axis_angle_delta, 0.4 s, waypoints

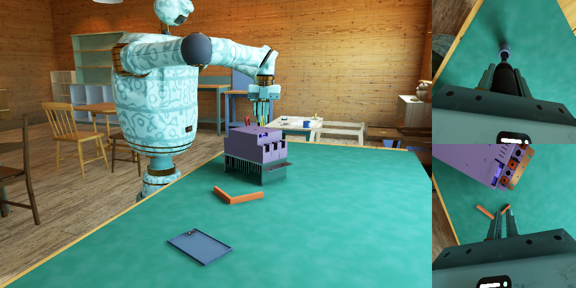R 484 -52 267, -3 1 -100, 96 27 -3, 10. L 289 547 199, 0 0 -100, 86 50 0, 37. Base. Camera 800 -1144 445, -41 88 -23, 91 41 -1

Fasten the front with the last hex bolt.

right position: -1.2 -7.6 -3.9; rotation: -0.04 0.06 -1.00 40.3
left position: 0.6 -1.8 5.8; rotation: 0.00 -0.01 -1.00 1.8; gripper: 2.7
base: 0.0 0.0 0.0
